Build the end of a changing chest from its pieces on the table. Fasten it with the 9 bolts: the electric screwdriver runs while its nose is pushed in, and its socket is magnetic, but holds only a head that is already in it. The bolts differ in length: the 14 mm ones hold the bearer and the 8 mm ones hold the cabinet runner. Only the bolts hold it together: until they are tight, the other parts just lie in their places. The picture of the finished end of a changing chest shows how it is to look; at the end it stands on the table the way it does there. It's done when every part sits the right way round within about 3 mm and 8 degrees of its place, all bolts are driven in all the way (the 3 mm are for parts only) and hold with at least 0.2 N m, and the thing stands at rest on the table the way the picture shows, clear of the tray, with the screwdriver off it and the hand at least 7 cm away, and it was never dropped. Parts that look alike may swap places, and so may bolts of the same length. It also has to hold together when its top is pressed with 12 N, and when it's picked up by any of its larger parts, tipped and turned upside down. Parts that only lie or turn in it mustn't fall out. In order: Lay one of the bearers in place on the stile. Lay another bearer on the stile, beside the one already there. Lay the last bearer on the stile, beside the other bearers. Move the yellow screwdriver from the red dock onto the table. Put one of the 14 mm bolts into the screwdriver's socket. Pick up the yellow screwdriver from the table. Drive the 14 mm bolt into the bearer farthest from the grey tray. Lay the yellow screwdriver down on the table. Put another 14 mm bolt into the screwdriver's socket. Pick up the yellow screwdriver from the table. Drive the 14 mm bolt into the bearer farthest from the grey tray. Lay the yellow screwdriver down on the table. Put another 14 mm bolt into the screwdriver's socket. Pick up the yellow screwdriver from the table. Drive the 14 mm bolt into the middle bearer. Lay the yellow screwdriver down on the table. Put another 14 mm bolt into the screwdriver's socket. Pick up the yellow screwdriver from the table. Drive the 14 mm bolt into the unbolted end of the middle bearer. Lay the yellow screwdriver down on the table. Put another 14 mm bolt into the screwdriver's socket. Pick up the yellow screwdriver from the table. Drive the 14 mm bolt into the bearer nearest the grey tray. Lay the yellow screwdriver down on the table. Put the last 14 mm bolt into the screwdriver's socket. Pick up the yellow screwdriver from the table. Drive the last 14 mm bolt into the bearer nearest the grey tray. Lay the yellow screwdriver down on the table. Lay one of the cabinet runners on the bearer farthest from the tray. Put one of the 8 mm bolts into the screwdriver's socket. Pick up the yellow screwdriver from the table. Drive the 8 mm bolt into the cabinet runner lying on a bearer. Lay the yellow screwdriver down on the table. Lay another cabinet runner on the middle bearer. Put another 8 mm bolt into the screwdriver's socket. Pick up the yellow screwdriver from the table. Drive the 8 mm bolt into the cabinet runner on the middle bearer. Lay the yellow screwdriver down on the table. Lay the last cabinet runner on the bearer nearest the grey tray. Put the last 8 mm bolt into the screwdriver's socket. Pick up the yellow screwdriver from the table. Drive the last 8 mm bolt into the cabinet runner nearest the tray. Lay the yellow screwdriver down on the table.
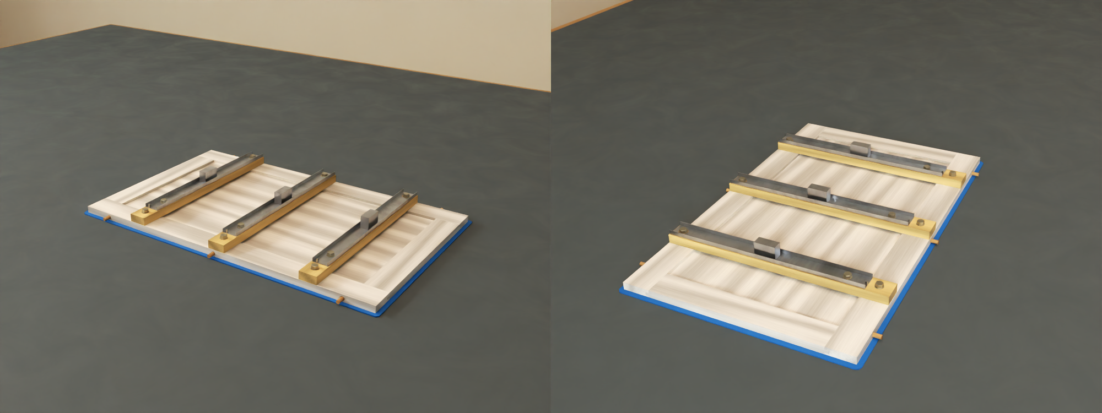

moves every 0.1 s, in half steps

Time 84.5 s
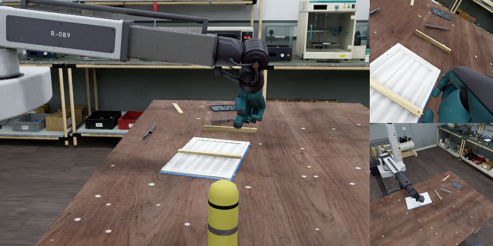C515 R535577520479597485531521593009t518528604i518568605m506536587r491531578l482532570e515520500

hold
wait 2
B502500500
B511500500
B523500500
B528501500
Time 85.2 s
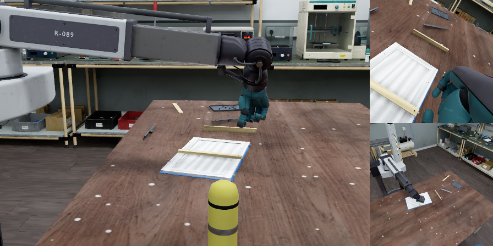C515 R539576519480597485531521593009t518528604i518568605m506536587r491531578l482532570e520520500

B523501500
hold
hold
R494494499501500498500
hold
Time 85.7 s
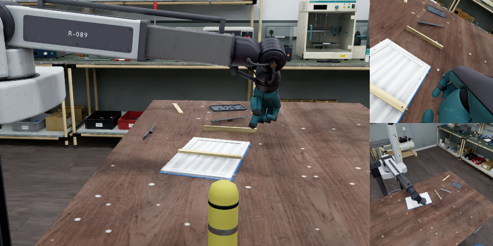C515 R545576519480597485531521593009t518528604i518568605m506536587r491531578l482532570e526520499

hold
hold
hold
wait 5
R502500501
R503502513
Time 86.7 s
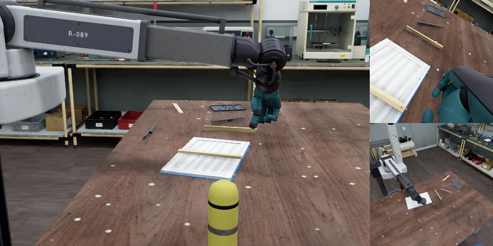C515 R545576519480597486531520593009t518528604i518568605m506536587r491531578l482532570e526520499

R506502528500498500500
R510504550500496500500
R516506571500496500500
R516508582500496500500
R517508585500496500500
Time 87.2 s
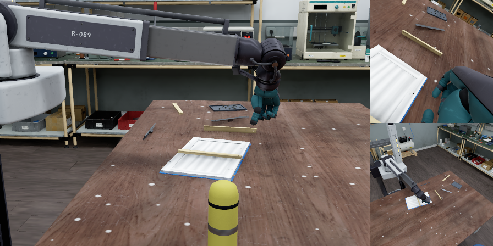C515 R548578534480597484528521594009t518528604i518568605m506536587r491531578l482532570e530521513

R519508586501496498500
R519508586503496499500
R516508587502496501500
R517510585500494500500
R519510586501494498500
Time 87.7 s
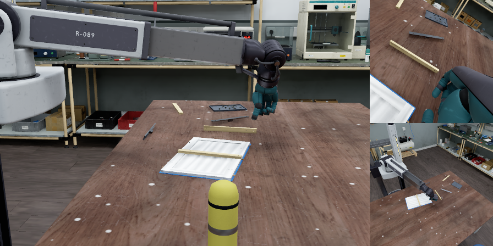C515 R553580558480597483524521595009t518528604i518568605m506536587r491531578l482532570e536523534

R518508583
R517508585503496499500
R517510585
R516512582500496500500
R515514573500496500500
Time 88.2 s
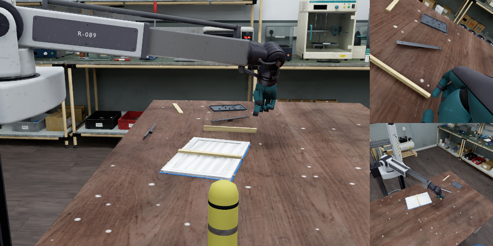C515 R558583581481597482520521596009t518528604i518568605m506536587r491531578l482532570e542526554

R512520551501496498500
R507526530
R503524511
R499518502502500501500
hold
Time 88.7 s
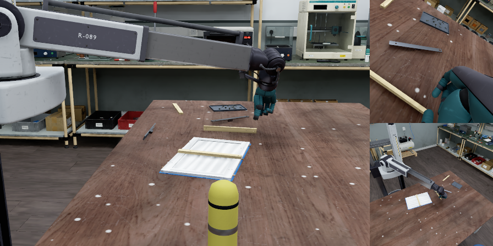C515 R559589589482597482518521596009t518528604i518568605m506536587r491531578l482532570e544531561

hold
hold
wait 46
R501494498
R501488498t499499500i499501500
R500482496503500499500t499497500i499502500
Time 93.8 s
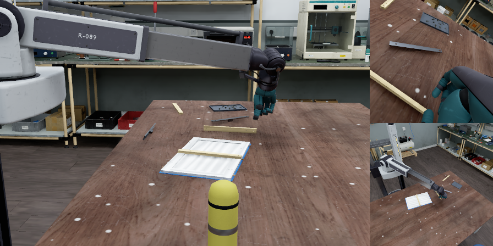C515 R559588589482597483518521596009t518528604i518568605m506536587r491531578l482532570e544530561

R498482495508502497500
R497490489515502497500
R496500487520502497500
R496508487522504496500
R494510486525504495500
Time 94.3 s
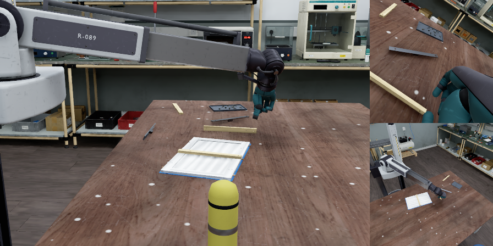C515 R558587588485599497521507598013t517525604i517570605m506536587r491531578l482532570e540532553

R495510484525504495500
R495510484523504494500
R494510486523504494500
R496508487521504495500
R497508489517502497500
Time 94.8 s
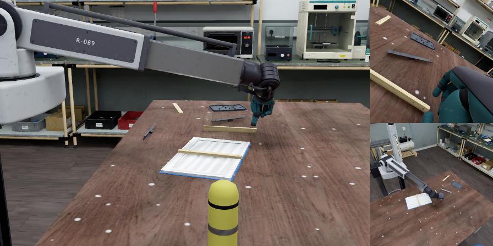C515 R557589585490598518524485596013t517525604i517570605m506536587r491531578l482532570e535539542

R499506493512502499500
R500502496505502498500
hold
hold
R501500498
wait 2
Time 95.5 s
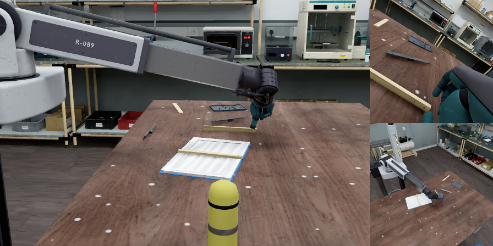C515 R557590584492597523525480595013t517525604i517570605m506536587r491531578l482532570e534542539

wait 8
R501498498
R499492497
R496486500
R487484507496498500500
R474490516490498497500
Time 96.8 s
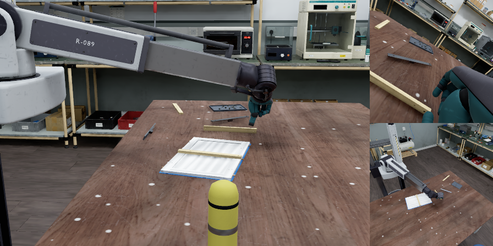C515 R555588585492598521524482595013t517525604i517570605m506536587r491531578l482532570e533539540

R459504524482498495500
R448518532479498494500
R445526533477498493500
R447528529479498494500
R456528525482500495500
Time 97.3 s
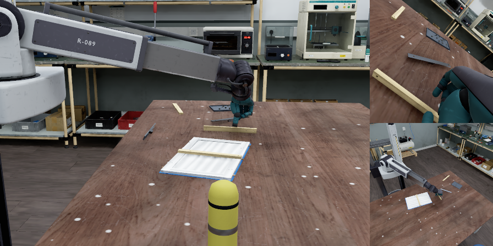C515 R541594593497600502522499598013t517525604i517570605m506536587r491531578l482532570e519538553

R470526519487500495500
R486522513
R497518510
R502510510
R503504513
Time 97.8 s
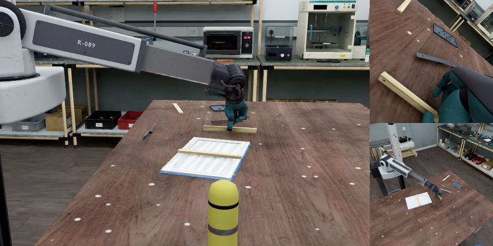C515 R539598596499600497522503598013t517525604i517570605m506536587r491531578l482532570e515541559

R504498513
R504494513
R503486508
R502480505
R501482503
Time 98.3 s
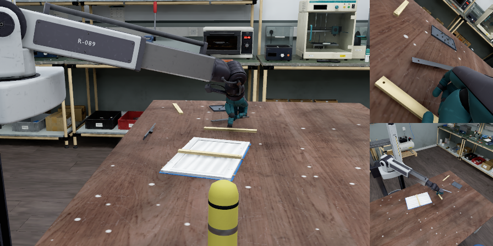C515 R539595599499600497522503598013t517525604i517570605m506536587r491531578l482532570e516539562

R502488501
hold
R501496498
R501498498
hold
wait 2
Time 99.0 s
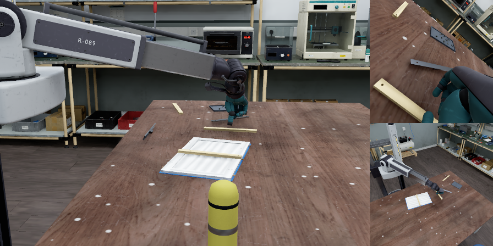C515 R539594600499600497522503598013t517525604i517570605m506536587r491531578l482532570e516538562

R501496498
R501490498
R501478498
R501464498
R506458496497500501500t500501500
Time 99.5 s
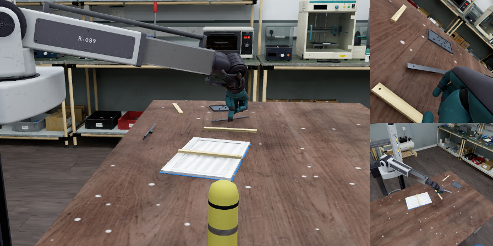C515 R540589599499600497522503598013t517525604i517570605m506536587r491531578l482532570e515534562

R518462491495498504500t501503499i501497499m500500499r500500499l501500500
R533472488493498510500t501506498i501494498m500499496r500499496l501499497
R549486483491500513500t501507497i501493497m500498496l502499496
R563494478487500516500t500499500i500501500m500500499r500500499l501500500
R566502475487498516500m500501503r500501502l500501502
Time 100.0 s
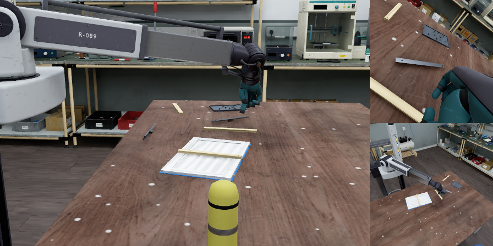C515 R549584596490599490521512597004t518531602i518564603m506535583r492531576l483531567e529527563

R560506479488498514500i499504502
R544516484490500511500t500499501r500500501l500501502
R528524489495500506500l500500502
R513524496496500503500
R504516497l500500501
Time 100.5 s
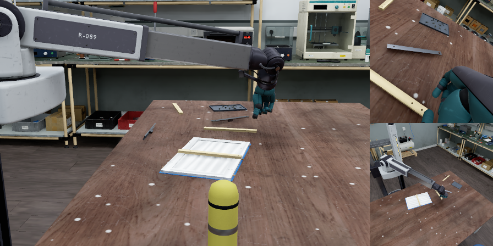C515 R559589592481597482518521596010t518527604i517568605m506536586r492532578l482532570e544530564

hold
R499502497
hold
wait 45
R500494500
R498488499
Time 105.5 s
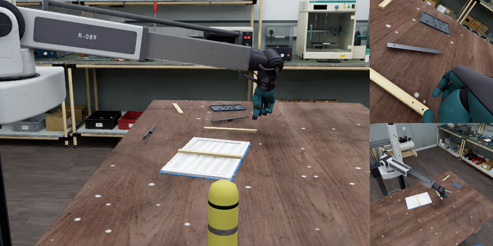C515 R559589592482597482518521596010t518527604i517568605m506536587r492531578l482532570e544531564

R490486502504500497500
R479488503507500495500
R461504505510500489500
R447520507514502487500
R437530508515502483500
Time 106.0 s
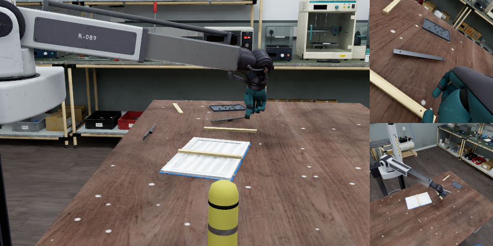C515 R551589594489599489520513597010t518527604i517568605m506536587r492531578l482532570e532532562

R436532508517502484500
R445534506514500487500
R460530504510500489500
R477526502507500495500
R489522499504500497500
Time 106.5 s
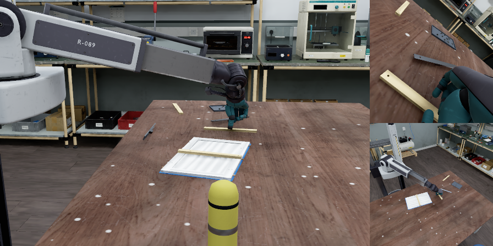C515 R539597596500600500522500598010t518527604i517568605m506536587r492531578l482532570e515541558

R496516498
R501510498
hold
hold
R501500498
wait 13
R501502498i500500501
R501504498
R501506498
Rt500502500i500499500
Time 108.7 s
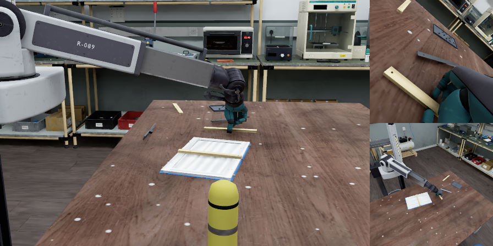C515 R539600596500600500522500598009t518527604i518568605m506536587r492531578l482532570e515543558

Rt500505500i501496500
hold
hold
Rt500502500i500496500
Ri500496500
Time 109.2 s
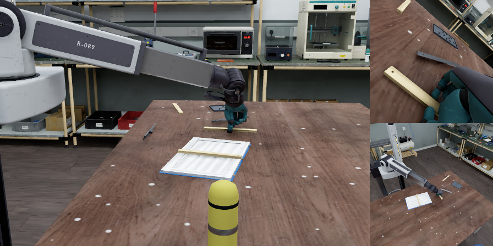C515 R539600597500600500522500598002t518533604i518563604m506536587r492531578l482532570e515543558

Rt500502500i500496500
Ri500501501
R499506497t500500499i500499500r500500499
Rt500502498i500496499m500499496r500499496l501500497
Rt501504497i501494497m500498496l502499496
Ri501494498m500498496r500499496
Rt501506498i501494498m500498496r500499496l502499496
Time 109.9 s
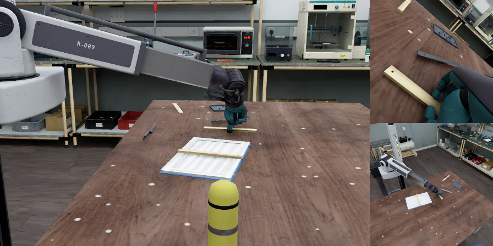C515 R539601596500600500522500598000t518534603i519561603m506534583r492531575l483531566e514544558

R501506498m500498496r500499496l501499496
Rm500499496r500499496l501499496
Rt500505498m500499496r500499496l501499496
Rm500499496r500499496
R501508498m500499496r500499496l500500497
Rm500499496r500499496
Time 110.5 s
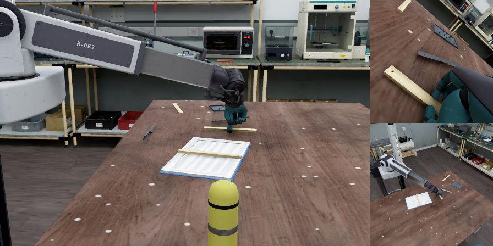C515 R539601596500600500522500598000t518534603i519561603m507532575r492529569l484530559e515544558

Rm500499496r500499496
R501506498m500500497r500500496l500501499
Rm500500497
Rm500501498l500501499
Rm500501498r500500497
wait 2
R501504498
R501498498
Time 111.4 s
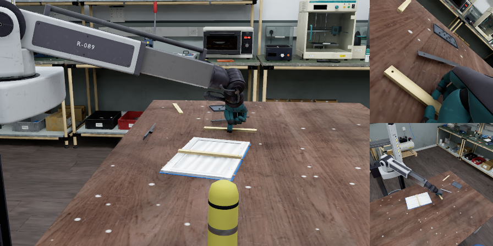C515 R539601596500600500522500598000t518534604i519561603m507533570r492528564l483531557e514544558

R501492498
R501486498t500505497
R501482498
R501480498t500507497i501494498
R501482498
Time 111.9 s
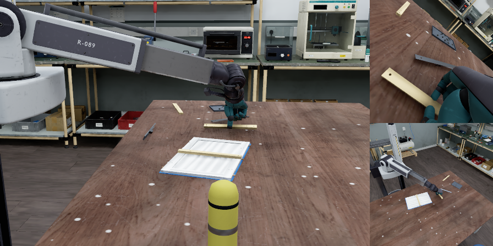C515 R539597596500600500522500598000t518534604i519560603m507533570r492528564l483531557e514540558

Rt500507496
hold
hold
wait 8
Rt501507495
hold
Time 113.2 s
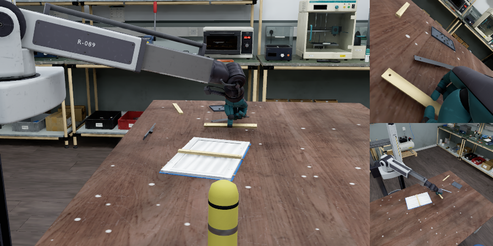C515 R539596596500600500522500598000t518534605i519560604m507533570r492528564l483531557e514540558

hold
hold
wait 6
R501494498
R501488498t500507495
R499478497
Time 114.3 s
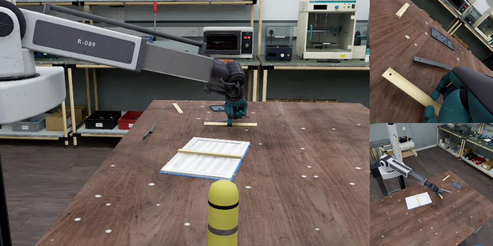C515 R539595596500600500522500598000t518534605i519560604m507533570r492528564l483531557e514539558

R499464497
R501454498
R503448499
R501448498
R501448498
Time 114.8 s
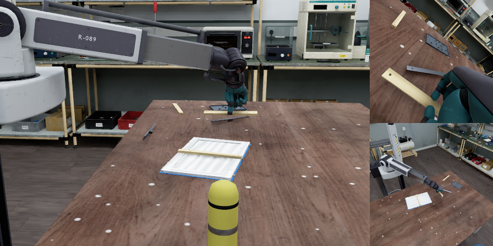C515 R539583596500600500522500598000t518534605i519560604m507533570r492528564l483531557e514528558

R501458498
R501470498
R501484498
hold
hold
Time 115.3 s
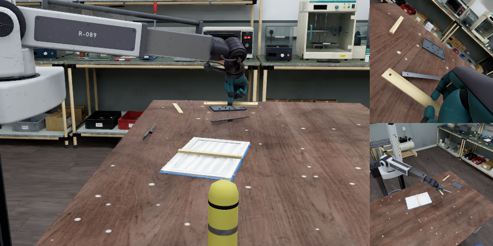C515 R539576596500600500522500598000t518534605i519560604m507533570r492528564l483531557e514523558

hold
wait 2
B493503500
B480508500
B468512500
B464514500
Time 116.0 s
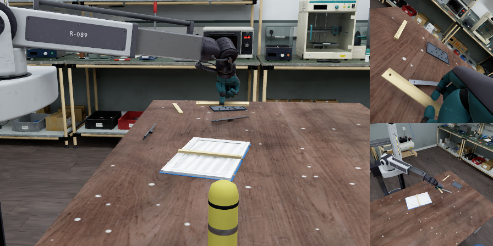C515 R529577601500600500521500598000t518534605i519560604m507533570r492528564l483531557e506523562

Ri501495498 B469512500
B482507500
hold
hold
hold
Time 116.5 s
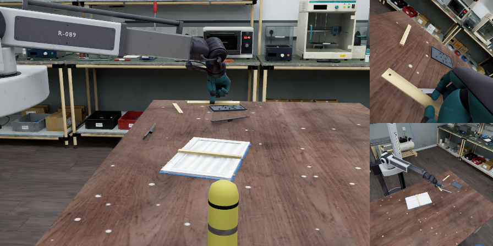C515 R524577604500600500522500598000t518534605i519560604m507533570r492528564l483531557e499523565

hold
hold
hold
hold
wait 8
R502500496500502500500
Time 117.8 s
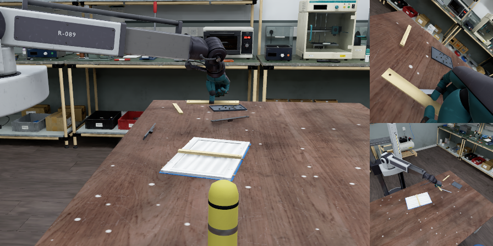C515 R523577604500600500522500598000t518534605i519560604m507533570r492528564l483531557e498523566

R501500494500504500500
R499500488500508500500
R497500483500514500500
R497502479499520502500
R496502473497526501500
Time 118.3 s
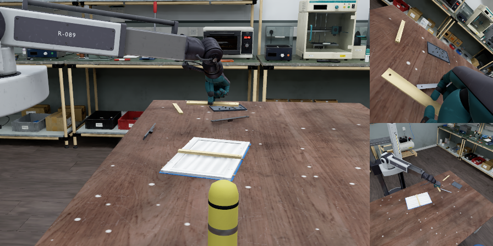C515 R523577600500600499534501594000t518534605i519560604m507533570r492528564l483531557e495523563

R496504469497528501500
R495504466497530501500
R497504467497532501500
R497504467497532501500
R495504466499530502500
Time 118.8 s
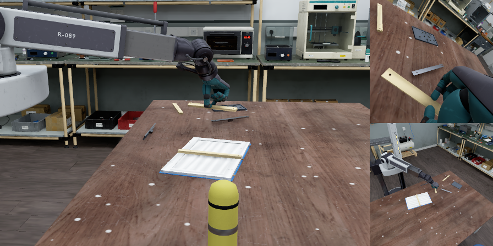C515 R521578592498600498559503581000t518534605i519560604m507533570r492528564l483531557e487523559

R495504466499530502500
R495504466497532501500
R497504467497532501500
R497504467499530502500t501508495
R495504466499530502500
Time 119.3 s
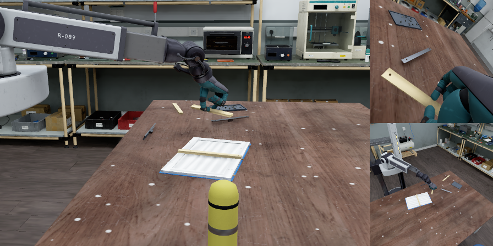C515 R520579583496600498580505560000t518535605i519560604m507533570r492528564l483531557e480524555

R495502466497532501500
R496502464496532503500
R498504465498530504500
R497504467499530502500
R497504467499532502500
